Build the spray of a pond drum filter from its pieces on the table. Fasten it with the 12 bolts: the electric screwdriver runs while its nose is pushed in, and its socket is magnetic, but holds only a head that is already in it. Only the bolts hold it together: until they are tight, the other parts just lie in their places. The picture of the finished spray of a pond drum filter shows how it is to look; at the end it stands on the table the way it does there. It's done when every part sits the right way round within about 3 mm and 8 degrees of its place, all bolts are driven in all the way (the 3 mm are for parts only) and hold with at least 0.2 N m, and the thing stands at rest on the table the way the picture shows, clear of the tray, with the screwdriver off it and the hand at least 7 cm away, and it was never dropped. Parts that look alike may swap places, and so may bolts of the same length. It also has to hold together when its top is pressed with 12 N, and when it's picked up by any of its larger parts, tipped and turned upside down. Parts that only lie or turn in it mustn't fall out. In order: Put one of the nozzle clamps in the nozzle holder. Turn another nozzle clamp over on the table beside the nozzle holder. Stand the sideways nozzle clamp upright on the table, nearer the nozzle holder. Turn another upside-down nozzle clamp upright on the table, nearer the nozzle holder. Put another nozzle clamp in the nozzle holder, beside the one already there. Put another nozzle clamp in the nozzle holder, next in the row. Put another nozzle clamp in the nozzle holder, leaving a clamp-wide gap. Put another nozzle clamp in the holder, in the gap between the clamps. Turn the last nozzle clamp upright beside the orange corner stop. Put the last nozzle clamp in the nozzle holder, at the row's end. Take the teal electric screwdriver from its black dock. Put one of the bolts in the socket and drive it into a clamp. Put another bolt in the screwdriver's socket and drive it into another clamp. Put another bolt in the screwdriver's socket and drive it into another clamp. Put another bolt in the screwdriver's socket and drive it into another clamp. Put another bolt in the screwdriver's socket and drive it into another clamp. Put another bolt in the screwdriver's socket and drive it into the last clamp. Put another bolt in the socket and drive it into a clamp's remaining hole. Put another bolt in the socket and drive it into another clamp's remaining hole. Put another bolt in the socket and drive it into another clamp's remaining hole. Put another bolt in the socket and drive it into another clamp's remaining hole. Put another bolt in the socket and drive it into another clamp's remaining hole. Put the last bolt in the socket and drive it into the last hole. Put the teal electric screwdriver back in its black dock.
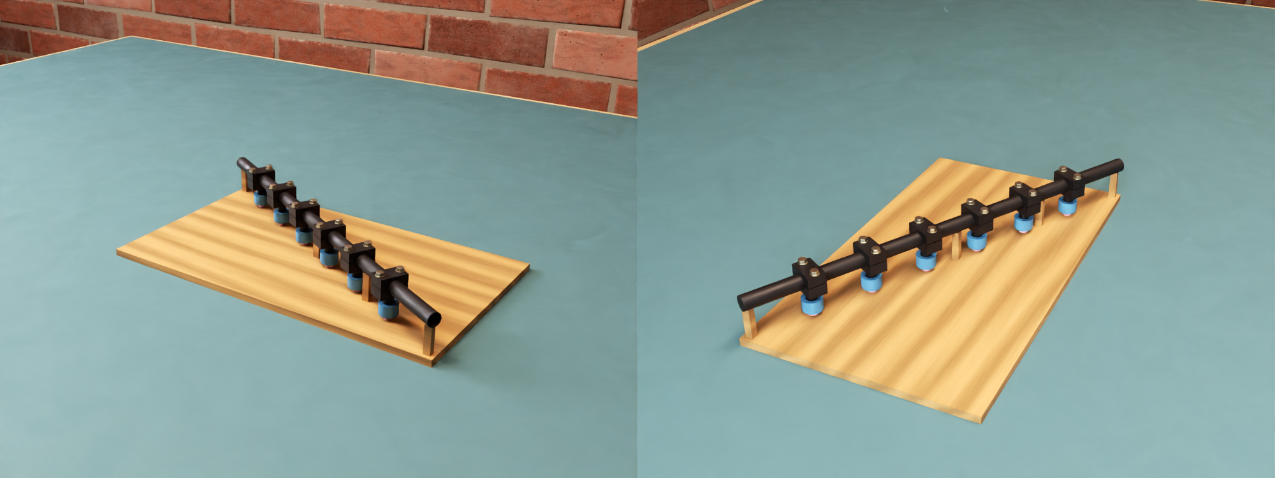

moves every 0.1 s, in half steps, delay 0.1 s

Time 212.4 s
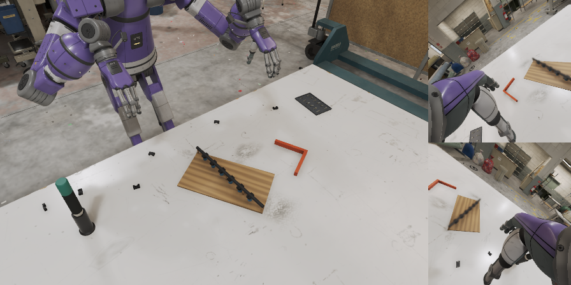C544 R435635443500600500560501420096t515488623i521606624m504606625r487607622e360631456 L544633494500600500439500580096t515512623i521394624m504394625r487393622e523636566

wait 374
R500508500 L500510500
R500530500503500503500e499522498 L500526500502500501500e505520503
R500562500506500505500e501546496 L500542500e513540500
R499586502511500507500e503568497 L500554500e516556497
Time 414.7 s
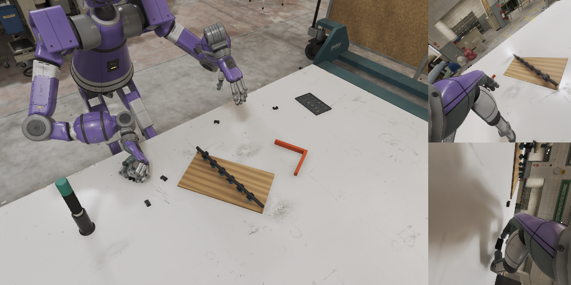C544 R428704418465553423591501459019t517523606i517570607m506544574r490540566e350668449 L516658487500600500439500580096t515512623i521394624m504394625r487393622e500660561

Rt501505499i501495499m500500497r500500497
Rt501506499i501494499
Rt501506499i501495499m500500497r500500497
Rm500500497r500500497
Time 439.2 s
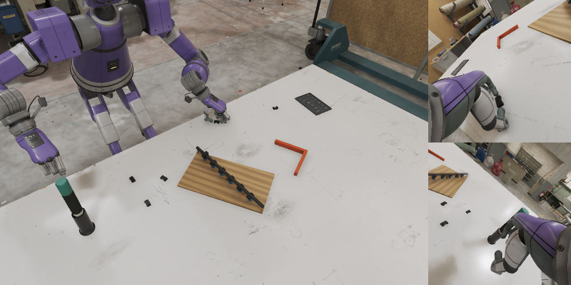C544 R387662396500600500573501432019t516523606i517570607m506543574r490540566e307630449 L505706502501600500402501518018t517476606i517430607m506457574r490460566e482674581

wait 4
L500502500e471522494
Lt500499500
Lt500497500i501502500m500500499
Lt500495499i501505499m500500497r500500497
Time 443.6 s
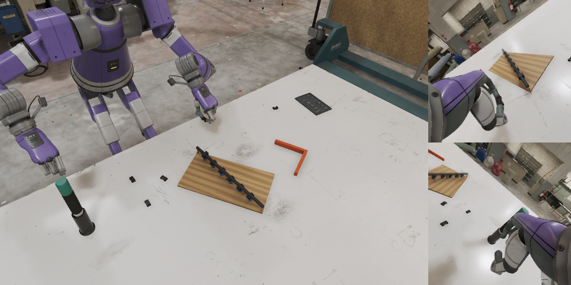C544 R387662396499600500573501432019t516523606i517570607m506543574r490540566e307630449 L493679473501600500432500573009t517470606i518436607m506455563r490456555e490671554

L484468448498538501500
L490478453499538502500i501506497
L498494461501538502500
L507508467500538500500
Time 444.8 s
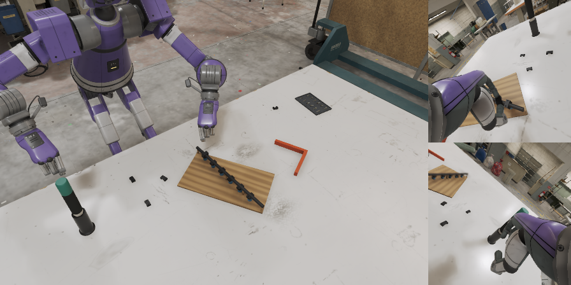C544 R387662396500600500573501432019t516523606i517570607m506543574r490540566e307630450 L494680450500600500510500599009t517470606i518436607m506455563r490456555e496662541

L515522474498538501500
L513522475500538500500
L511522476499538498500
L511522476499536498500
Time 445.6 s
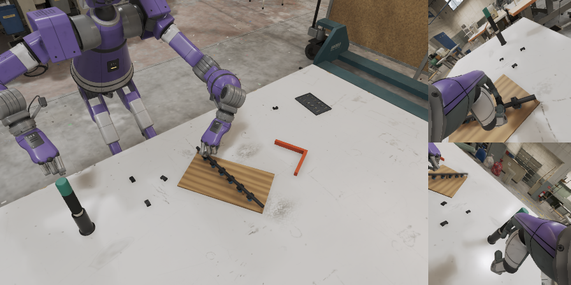C544 R387662396499600500573501432019t516523606i517570607m506543574r490540566e307630449 L500689439500600500562500579009t517470606i518436607m506455563r490456555e495653524

L511516480499528498500
L507510488500518500500
L505506494500510500500
hold
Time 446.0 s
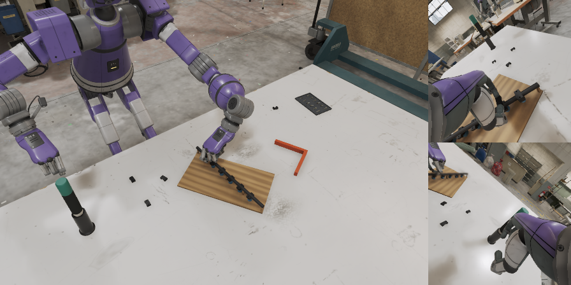C544 R387662396499600500573501432019t516523606i517570607m506543574r490540566e307630449 L502693435500600500577500564009t517470606i518436607m506455563r490456555e491645513

L500500500499500498500
L500500500
hold
hold
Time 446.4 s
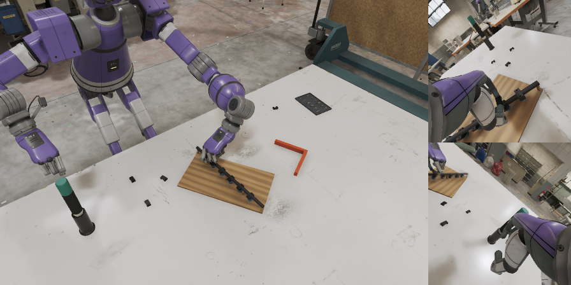C544 R387662396500600500573501432019t516523606i517570607m506543574r490540566e307630450 L502693435500600500577500563009t517470606i518436607m506455563r490456555e491644513

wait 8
L502504499
L502510499
L502514499
L502516499
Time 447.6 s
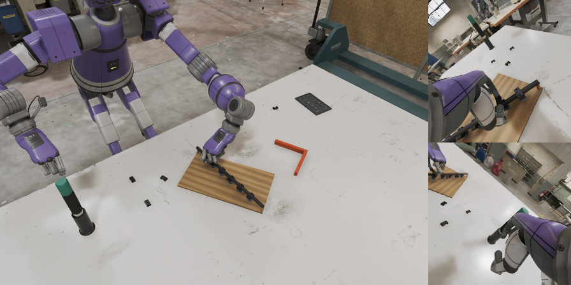C544 R387662396500600500573501432019t516523606i517570607m506543574r490540566e307630450 L502694435500600500577500563009t517470606i518436607m506455563r490456555e491644512

L500514500
L500508500
hold
hold
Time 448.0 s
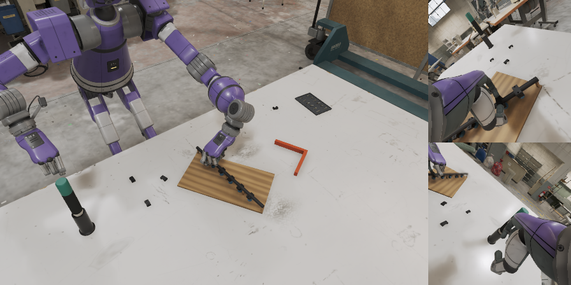C544 R387662396500600500573501432019t516523606i517570607m506543574r490540566e307630449 L502697435500600500577500563009t517470606i518436607m506455563r490456555e490644512

hold
hold
hold
hold
L500502500
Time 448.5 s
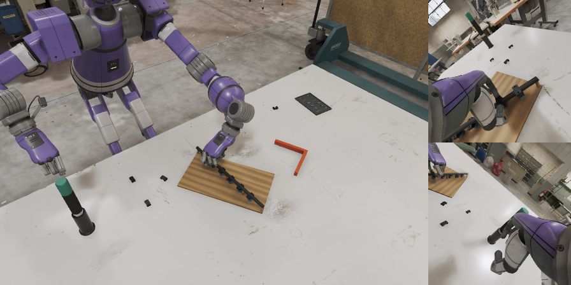C544 R387662396500600500573501432019t516523606i517570607m506543574r490540566e307630450 L502697435500600500577500563009t517470606i518436607m506455563r490456555e490644512

L500504500
hold
hold
hold
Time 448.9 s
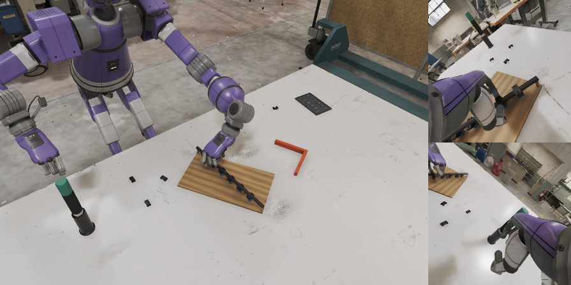C544 R387662396500600500573501432019t516523606i517570607m506543574r490540566e307630450 L502697434500600500577500563009t517470606i518436607m506455563r490456555e490644511

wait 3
Lt500496499i501505498
Lt500498499i500502499
Lt500501500i500499500
hold
Lt500503500i500498500
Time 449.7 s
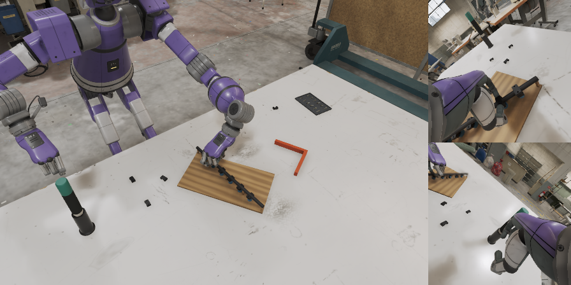C544 R387662396500600500573501432019t516523606i517570607m506543574r490540566e307630449 L502697435500600500577500563010t517470606i518435607m506455563r490456555e490644511

Li500498500
Lt499506501i499495500m500500501r500501501
Lt499505500i499495500m500501505r500502505
Lm500501506
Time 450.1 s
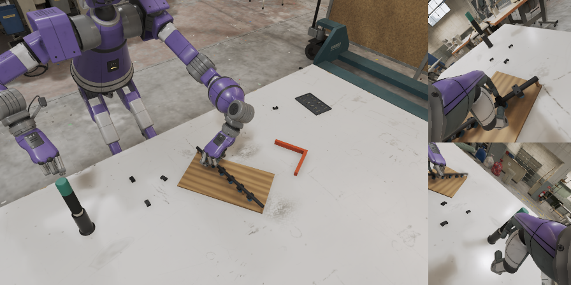C544 R387662396500600500573501432019t516523606i517570607m506543574r490540566e307630449 L502697435500600500577500563017t517475606i517431607m506455563r490457556e490644511

Lm500500506r500501505
Lm500500506r500501505
Lm500500505r500501505
hold
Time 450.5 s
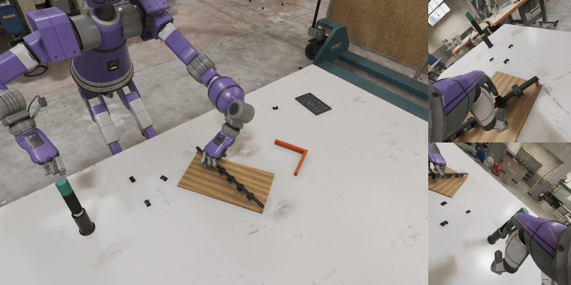C544 R387662396500600500573501432019t516523606i517570607m506543574r490540566e307630450 L502697435500600500577500563020t516477606i517429607m506456572r490459563e490644511

Lm500500502
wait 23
R503500503 L500496500
R511500509 L500490500
R524500518 L502480501500498500500
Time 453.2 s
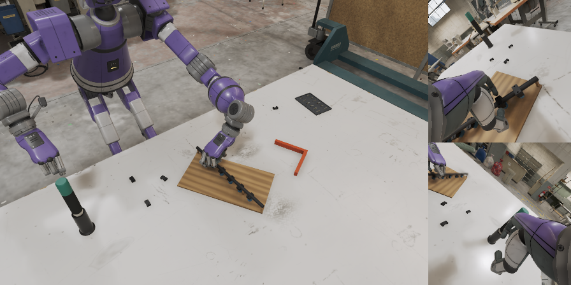C544 R387662396500600500573501432019t516523606i517570607m506543574r490540566e307630449 L502697435500600500577500563020t516477606i517429607m506456574r490459565e490644512

R535500527 L506468505500496500500
R549500537 L515464514500490500500
R560500544 L524464524500484500500
R560500546 L541468538501476502500
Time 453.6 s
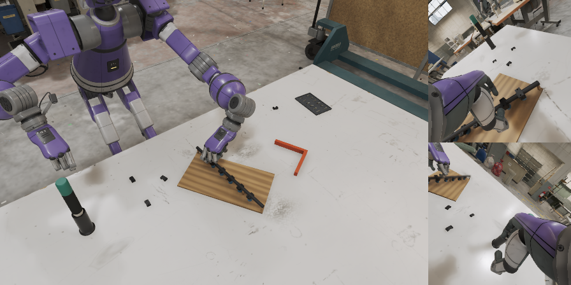C544 R394662401499600500573501432019t516523606i517570607m506543574r490540566e311633447 L504691436501600500575500566020t516477606i517429607m506456574r490459565e493645515

R552500540 L554470546501468502500
R538500530 L560472553500464500500
R525500520 L558474553500462500500
R513500509 L558474553500462500500
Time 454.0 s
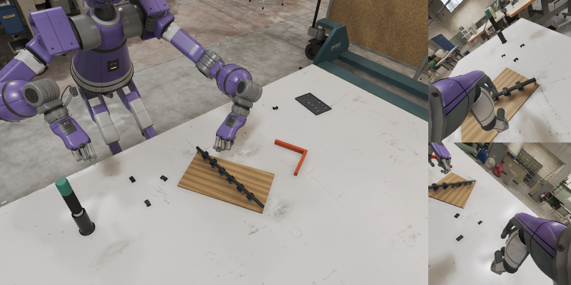C544 R405662409499600500573501432019t516523606i517570607m506543574r490540566e319640443 L514684445501600500559500581020t516477606i517429607m506456574r490459565e499648527

R505500503 L561474555500462500500
L559474557500462500500
L556474558500462500500
L542474562500464500500
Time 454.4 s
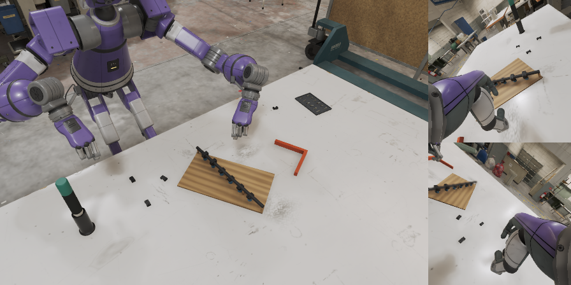C544 R407662411500600500573501432019t516523606i517570607m506543574r490540566e321642442 L527679456501600500534500594020t516477606i517429607m506456574r490459565e504650540

L530474570501462502500e507512569
L517474576501462502500
L509474583500462500500
L503474585500464500500
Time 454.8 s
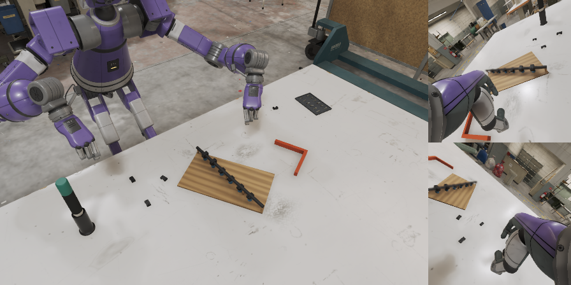C544 R407662411500600500573501432019t516523606i517570607m506543574r490540566e321641442 L534673471500600500506500600020t516477606i517429607m506456574r490459566e506651555

L502474587500464500500
L500474590501462502500
L500474588501462502500
L502474581502466501500
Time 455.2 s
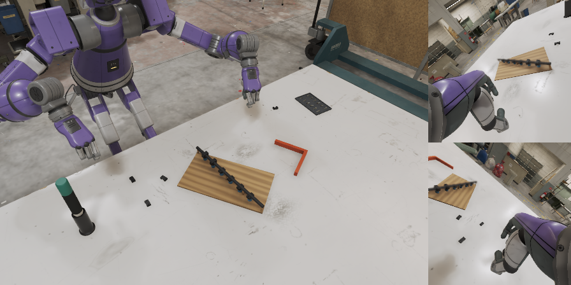C544 R407662411500600500573500432019t516523606i517570607m506543574r490540566e321641442 L534667489501600499479501598020t516477606i517429607m506456574r490459566e505651575

L502476575502468501500
L501484558501476502500
L500490540500484500500
L500494519502492499500
